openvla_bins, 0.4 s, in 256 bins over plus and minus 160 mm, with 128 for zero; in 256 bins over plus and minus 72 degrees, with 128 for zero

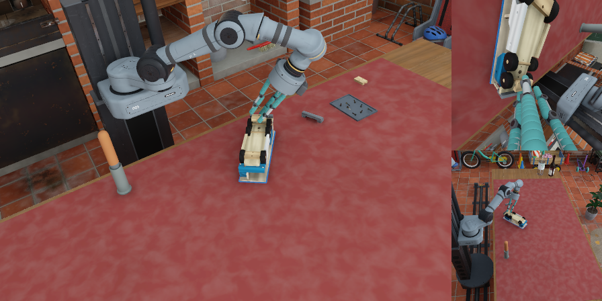R 111 -123 1394, -46 61 64, -60 32 -73, 31. Base. Camera 906, -13 -77 -63

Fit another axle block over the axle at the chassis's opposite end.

129 133 133 128 128 128 43 128 128 128
